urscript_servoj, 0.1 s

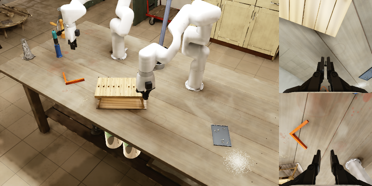R joints -23 -23 -3 144 -1 59 42, 371 -480 200, 0 0 -100, -92 -39 0, 24. L joints -4 1 20 125 -2 53 -110, 505 213 177, 2 2 -100, -80 60 0, 6. Camera 1419 793 1126, -63 -42 -65, -56 83 0
servoj([-0.3985, -0.3952, -0.0487, 2.5127, -0.0205, 1.0231, 0.7338]) # right
rq_move(185) # right
servoj([-0.0771, 0.0174, 0.3437, 2.1811, -0.0348, 0.9266, -1.9201]) # left
rq_move(238) # left

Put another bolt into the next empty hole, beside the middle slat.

servoj([-0.0042, 0.0233, 0.4076, 2.1876, -0.1022, 0.8883, -1.8205]) # left
rq_move(255) # left
